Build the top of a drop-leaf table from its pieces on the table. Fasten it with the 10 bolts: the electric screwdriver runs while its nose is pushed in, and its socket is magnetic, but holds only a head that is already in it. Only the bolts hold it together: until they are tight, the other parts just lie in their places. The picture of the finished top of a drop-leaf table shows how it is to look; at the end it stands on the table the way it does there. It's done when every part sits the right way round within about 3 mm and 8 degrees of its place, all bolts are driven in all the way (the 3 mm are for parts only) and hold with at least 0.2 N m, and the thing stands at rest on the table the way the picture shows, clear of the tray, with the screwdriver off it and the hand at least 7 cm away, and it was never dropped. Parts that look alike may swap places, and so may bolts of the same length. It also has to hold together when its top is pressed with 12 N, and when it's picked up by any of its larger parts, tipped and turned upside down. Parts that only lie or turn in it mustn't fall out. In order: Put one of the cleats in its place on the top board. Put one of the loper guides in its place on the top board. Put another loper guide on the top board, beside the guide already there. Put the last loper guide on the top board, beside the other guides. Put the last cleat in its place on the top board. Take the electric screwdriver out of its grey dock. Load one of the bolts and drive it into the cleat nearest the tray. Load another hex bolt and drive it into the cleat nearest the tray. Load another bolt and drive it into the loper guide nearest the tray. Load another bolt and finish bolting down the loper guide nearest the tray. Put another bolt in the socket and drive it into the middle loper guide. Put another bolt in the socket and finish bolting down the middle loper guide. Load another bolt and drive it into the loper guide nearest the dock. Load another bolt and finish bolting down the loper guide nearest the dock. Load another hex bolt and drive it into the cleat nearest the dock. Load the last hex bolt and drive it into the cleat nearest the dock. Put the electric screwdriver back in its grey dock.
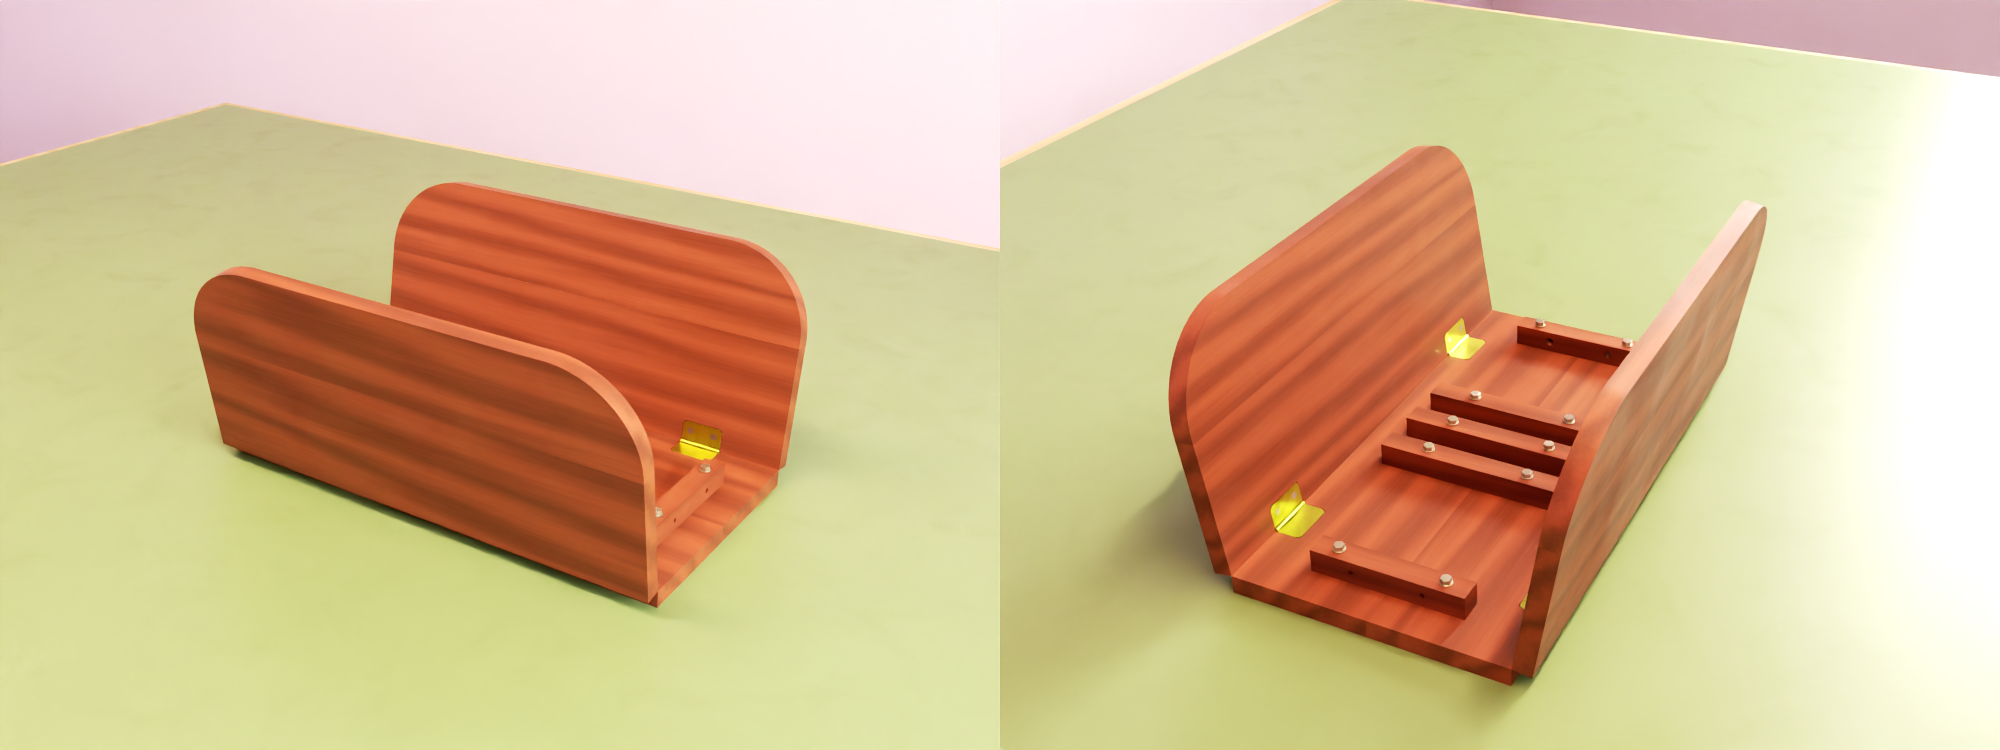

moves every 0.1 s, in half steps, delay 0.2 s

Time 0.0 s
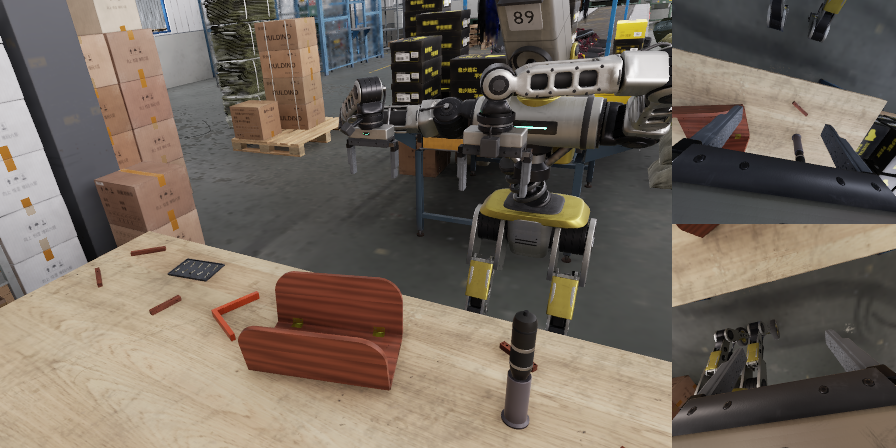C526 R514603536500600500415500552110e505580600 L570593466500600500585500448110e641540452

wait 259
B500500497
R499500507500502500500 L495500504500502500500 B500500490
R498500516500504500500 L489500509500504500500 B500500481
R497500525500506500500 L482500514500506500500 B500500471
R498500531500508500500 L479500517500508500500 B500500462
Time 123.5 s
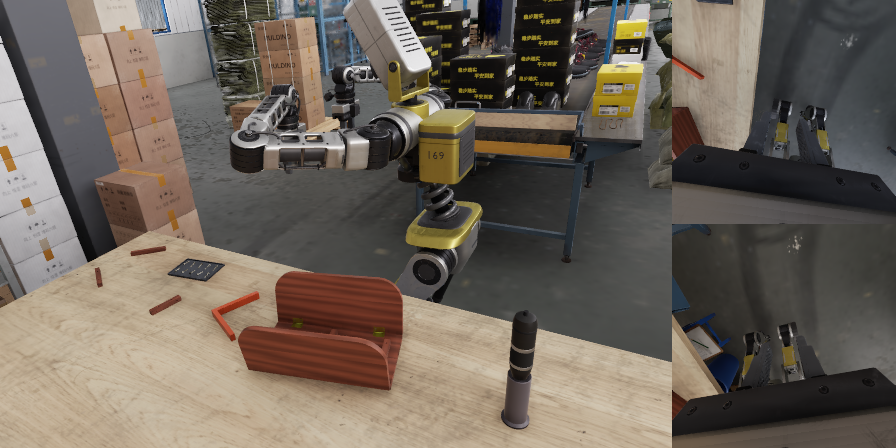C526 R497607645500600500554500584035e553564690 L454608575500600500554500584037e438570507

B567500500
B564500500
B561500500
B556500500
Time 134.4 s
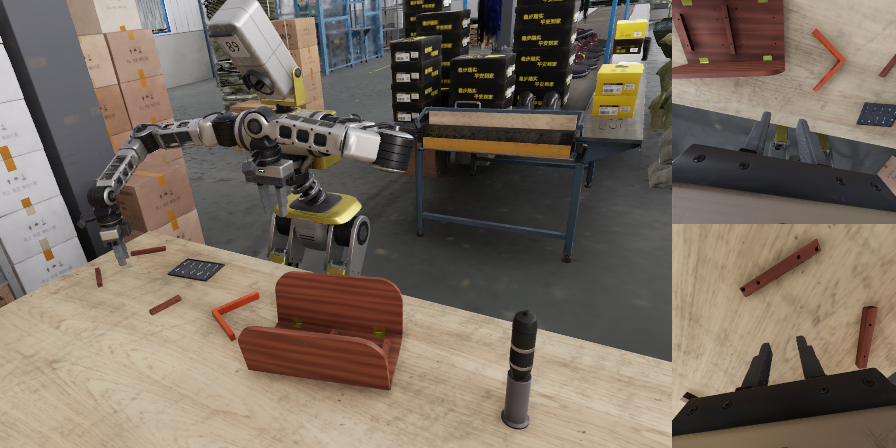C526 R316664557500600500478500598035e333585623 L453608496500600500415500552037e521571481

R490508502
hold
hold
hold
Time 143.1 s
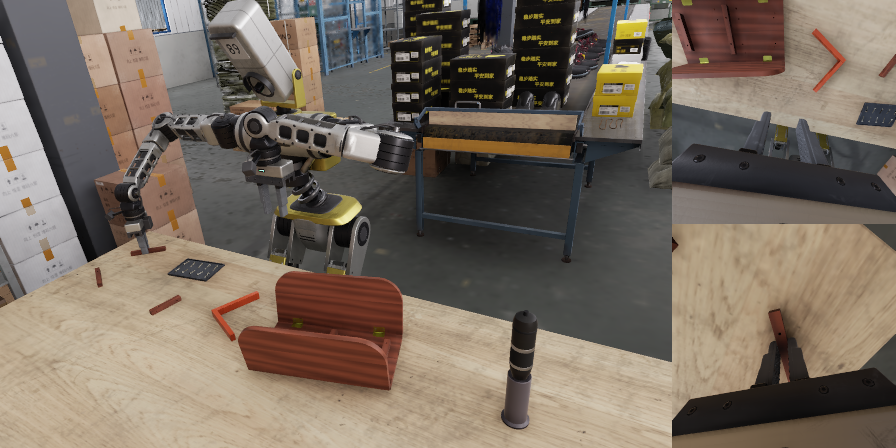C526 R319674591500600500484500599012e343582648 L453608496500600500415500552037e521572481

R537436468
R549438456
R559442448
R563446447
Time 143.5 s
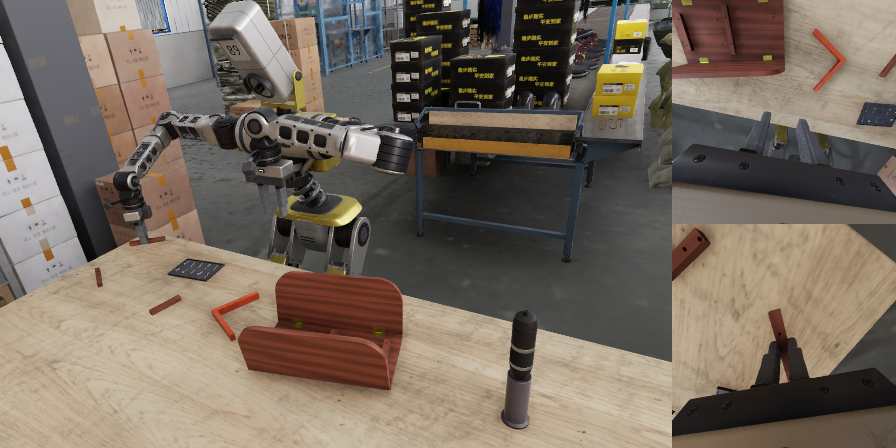C526 R323662587500600500484500599012e345582652 L453608496500600500415500552037e521572481

R563444447
R562444445
R563444447e474496452
R563444447
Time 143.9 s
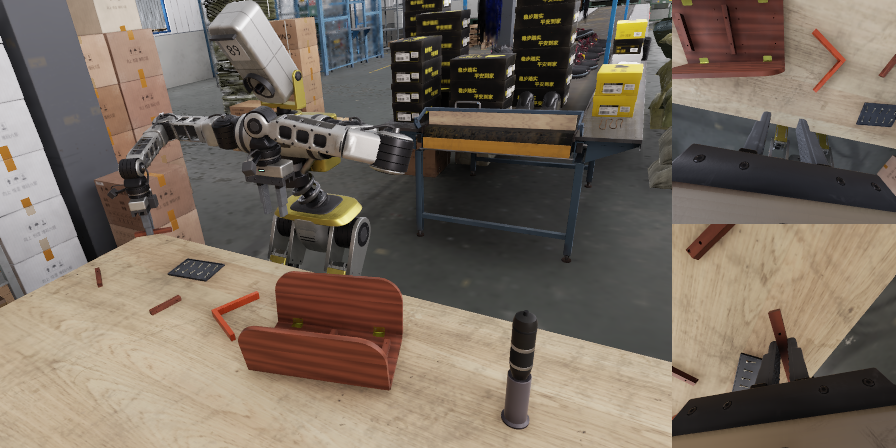C526 R336649576500600500484500599012e342582647 L453608496500600500415500552037e521572481

R563444447e472488436
R561444447
R562444445e477480423
R563446447 Le498508501
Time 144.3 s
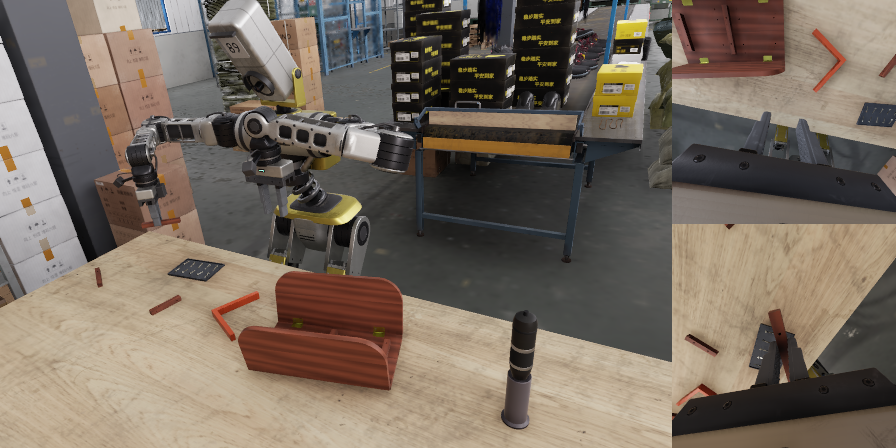C526 R350636564500600500484500599012e336581635 L453608496500600500415500552037e521571481

R563446447e486472413
R563444447 Le498508501
R563442447e503458410
R560448450 Le498506501
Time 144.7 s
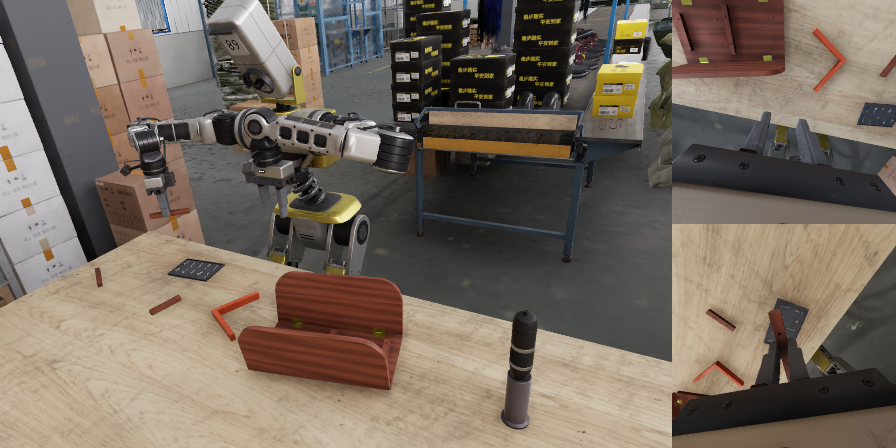C526 R364624552500600500484500599012e332577616 L453608496500600500415500552037e521571481

R555444450
R546458460
R532474472
R514486486
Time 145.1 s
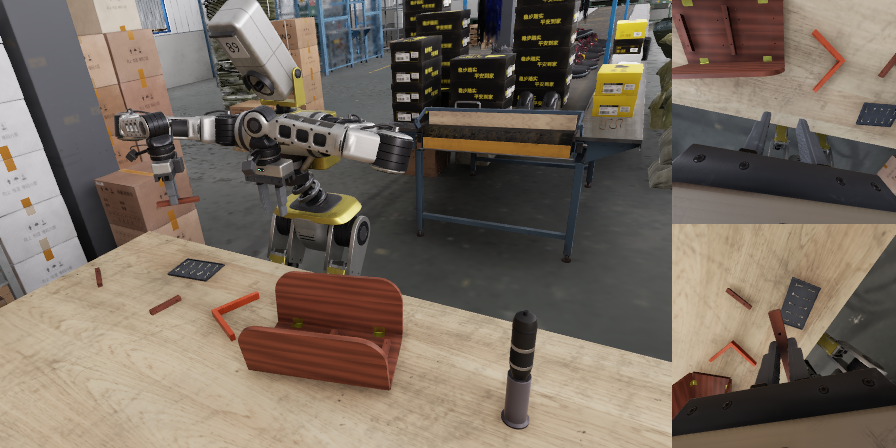C526 R377611541500600500484500599012e333567597 L453607496500600500415500552037e521571481

R503496497
hold
hold
hold
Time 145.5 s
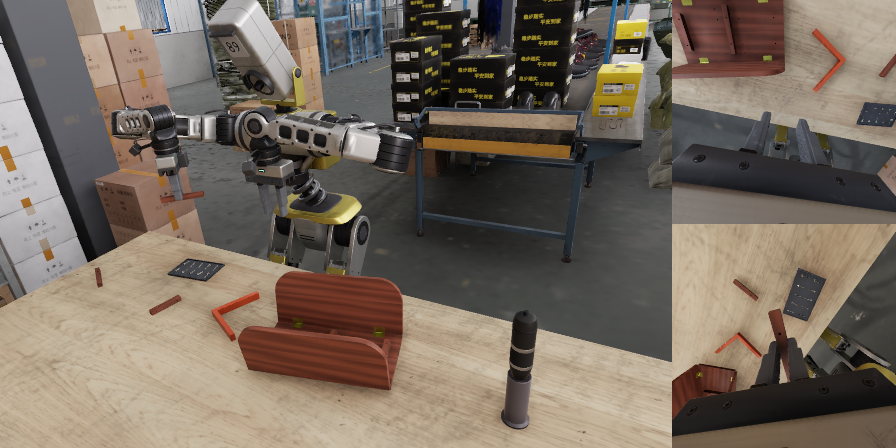C526 R381608537500600500484500599012e335565591 L453608496500600500415500552037e521571481

R500500500 B500500502
R503500497 L504500500500498500500 B499500507
R507500491500498500500 L511500500 B497500514
R510500487500494500500 L517500500500496500500 B496500522
R511500485500494500500 L521500498500494500500 B495500529
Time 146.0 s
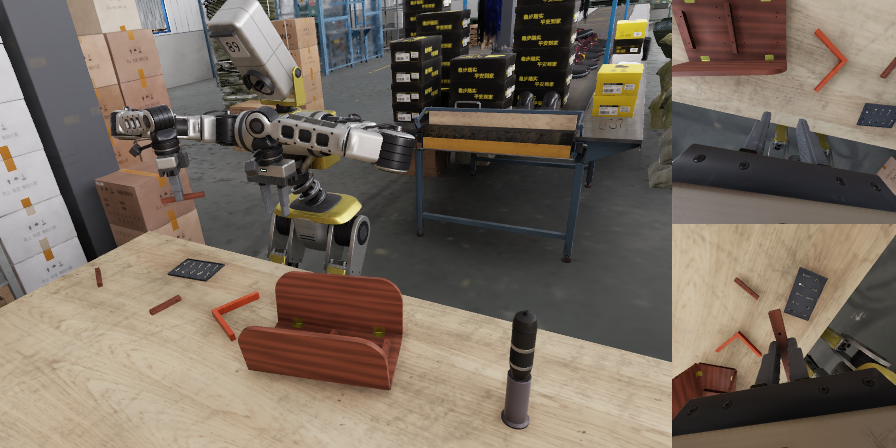C526 R383608536500600500482500598012e335565590 L455608496500600500413500550037e522571482

R513500484500494500500 L521500498500494500500 B494500535
R514500486500494500500 L520500501500494500500 B493500540
R514500488498494501500 L519500503500494500500 B492499546
R513500488498494501500 L519500503500494500500 B491499552
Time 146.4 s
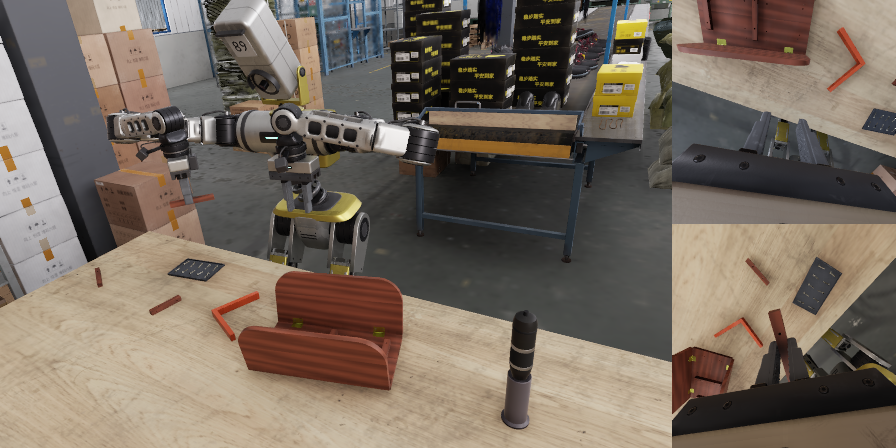C526 R392608528500600500468500595012e338565577 L469608498500600500407500538037e536572491

R513500488500494500500 L519500503500494500500 B491499558
R514498488 L519500503500496500500 B490500563
R515500490500496500500 L516500502500496500500 B489500567
R514500492500494500500 L513500506500496500500 B488499570
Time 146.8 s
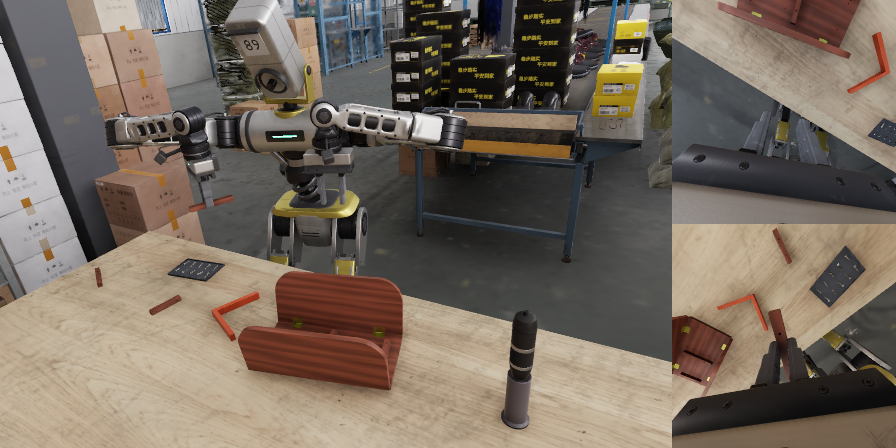C526 R408608519500600500449500586012e346565558 L490608506500600500402500518037e557572510

R511500495 L511500506500496500500 B487499574
R509500496499498498500 L509500505500496500500 B487499577
R509500496499498498500 L510500504 B487499579
R507500497500496500500 L509500505500498500500 B486499581
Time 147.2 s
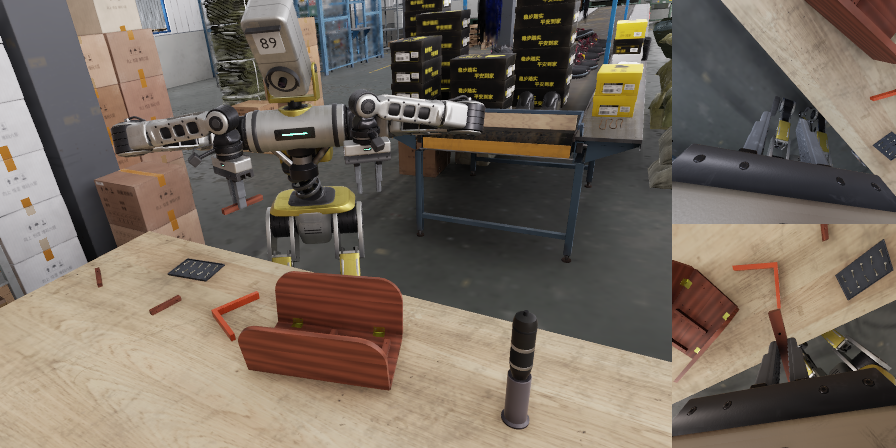C526 R434608513500600500427500569012e365564532 L516608523499600500401499489037e580573549

R506500500 L504498505 B486499583
R507500501 L504498505500498500500 B486499583
B486499583
B486499583
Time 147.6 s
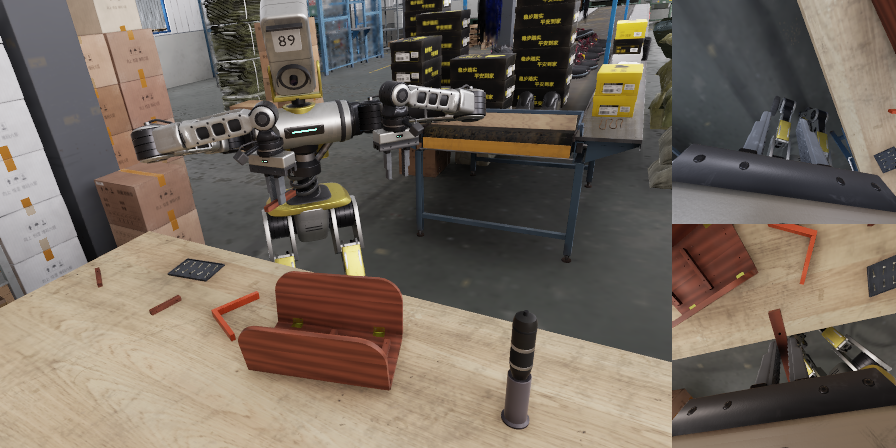C526 R456608514500600500413500550012e381564519 L533608543499600500406499467037e589573578

B486499582
R497500499 B486499580
R496500500 L497500497 B487499578
R495498498 L496500495502502499500 B487499576
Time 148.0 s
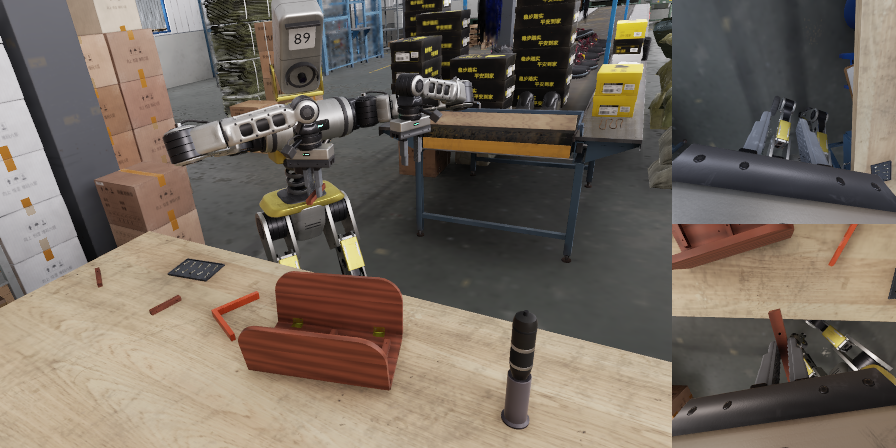C526 R478608521500600500404500526012e405564507 L545608569499600499417499444037e590573618

R494500496500502500500 L497500493 B488499573
R492500497 L497500493500502500500 B489499569
R488500498500504500500 L496500491500504500500 B489499564
R487500494 L497500486500504500500 B490500559
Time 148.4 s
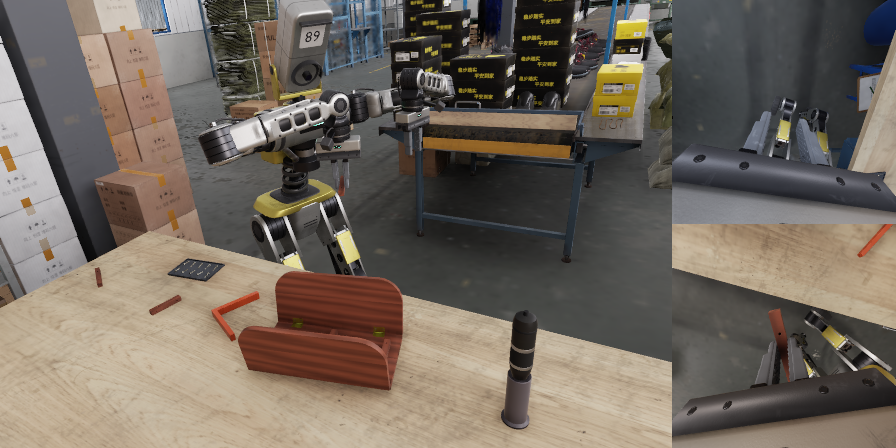C526 R495608531500600500400500504012e427564502 L550608593500600500432500427037e583573651

R487500494500504500500 L497500486500504500500 B491500555
R489500494500504500500 L498502486500504500500 B492500550
R487500490500506500500 L498500484500504500500 B492500544
R485500489500506500500 L497500482500506500500 B493500537
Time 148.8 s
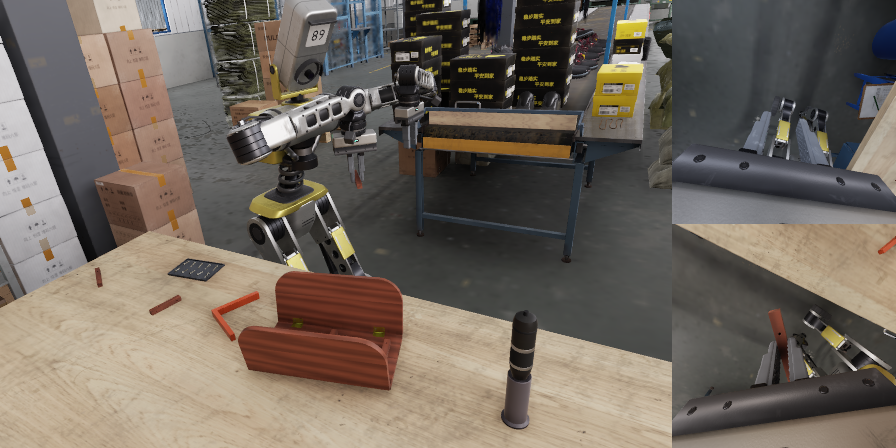C526 R504608541500600500401500489012e444565500 L549608610500600500443500418037e572573674

R483500490500504500500 L497500482500506500500 B495499531
R485500489500506500500 L499500481500506500500 B496499524
R484500487500506500500 L498500479500506500500 B497500518
R485500489500506500500 L499500481500506500500 B498501511
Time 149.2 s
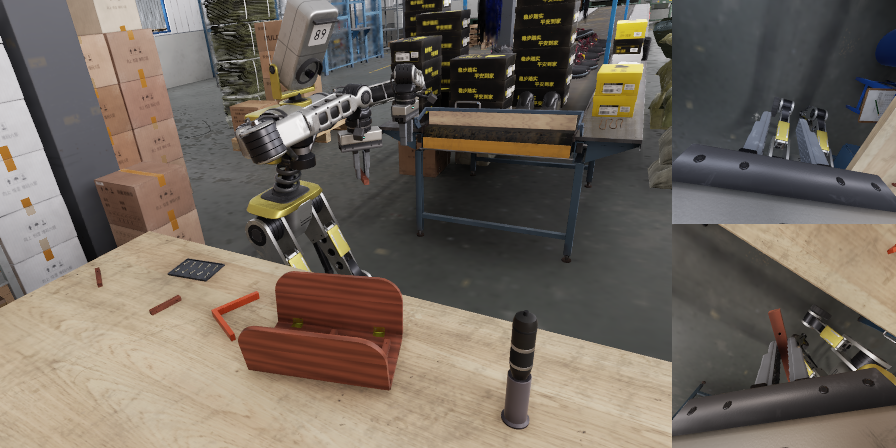C526 R507608546500600500402500482012e452565500 L548608618500600500449500414037e564573685

R485500491500506500500 L499500481500506500500 B500500504
R485500489500506500500 L499500481500504500500 B507500500
R487500488500504500500 L498500484500504500500 B518500500
R495500493 L503502490 B530500500
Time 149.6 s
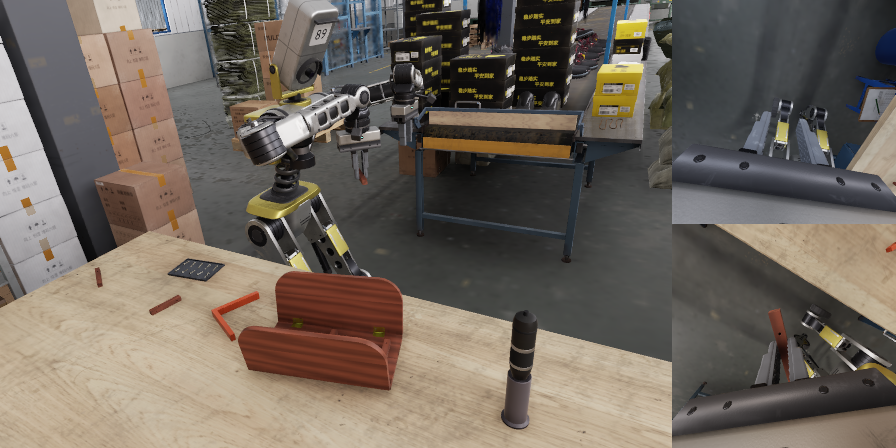C526 R506608546500600500401500484012e452566500 L547608617500600500448500415037e563572685

B541500500
R501502497 L501500497 B551500500
L501500497 B558500500
R502502499 B561500500
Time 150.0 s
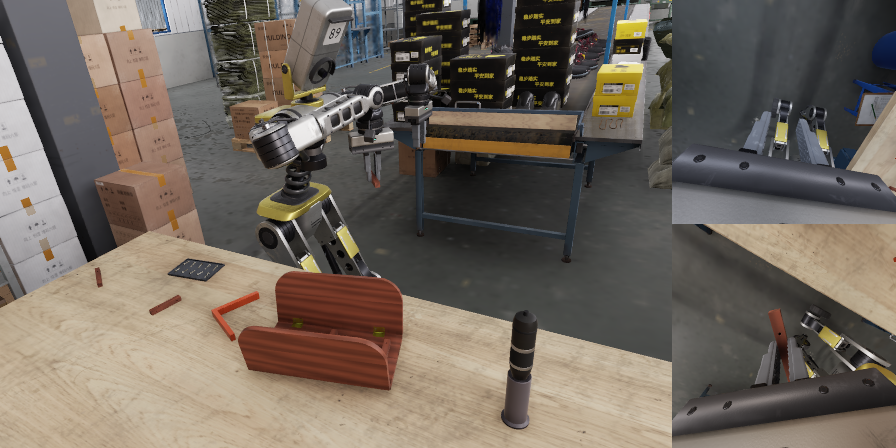C526 R519608535500600500401500486012e465566490 L562608606500600500446500416037e579572673

B563500500
B562500500
B558500500
B551500500
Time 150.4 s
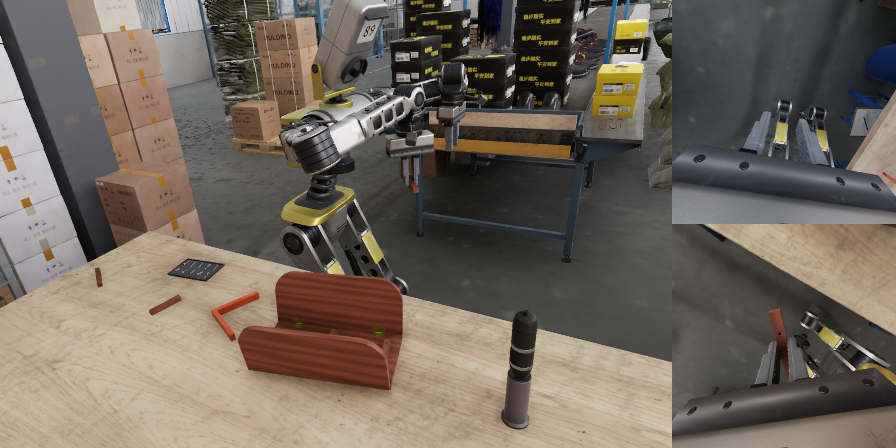C526 R543608521500600500401500486012e488566475 L586608591500600500446500416037e602572659

B543500500
B533500500
B521500500
B509500500
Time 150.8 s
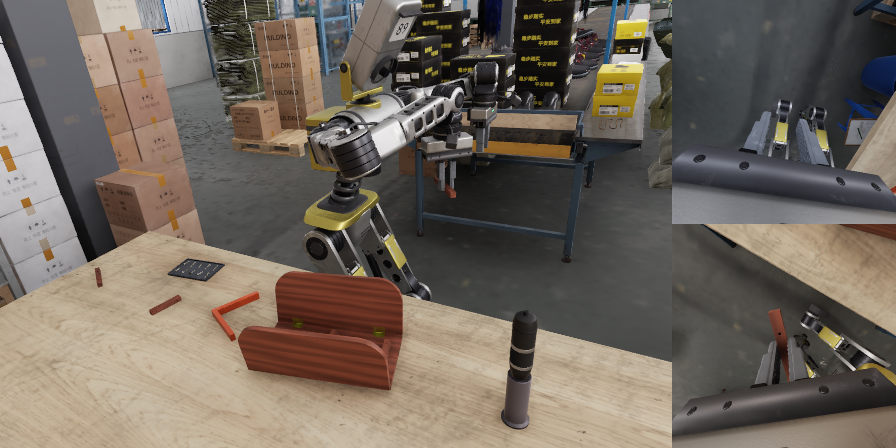C526 R559608511500600500401500486012e502566467 L601608582499600500446500416037e616572650

hold
hold
hold
hold
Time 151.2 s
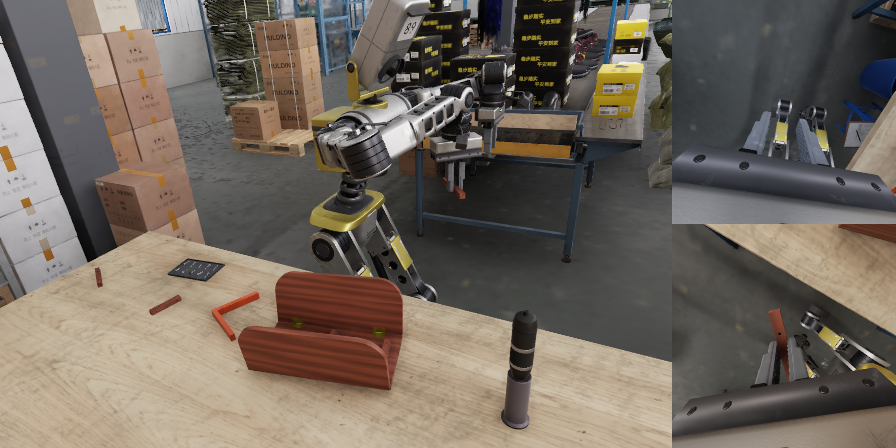C526 R562608509500600500401500486012e507566464 L604608580499600500446500416037e621572647

hold
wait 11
B500500498
R497500497 L500500496500502500500 B501500493
R491500495500504500500 L498500490 B502500486
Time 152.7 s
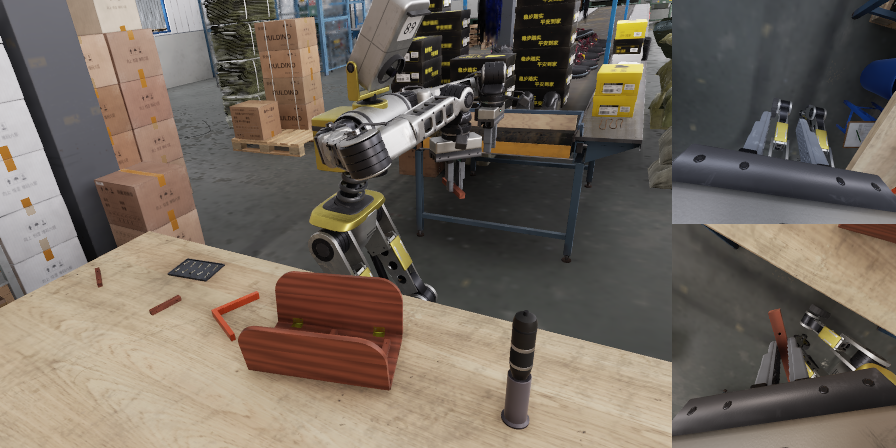C526 R562608509500600500401500486012e507566464 L604608580500600500446500416037e621572648

R485500491500506500500 L498500484500504500500 B503500479
R483500490500506500500 L497500482500506500500 B504500472
R483500490500506500500 L496500480500506500500 B505500466
R484500492500506500500 L496500480500506500500 B506500460
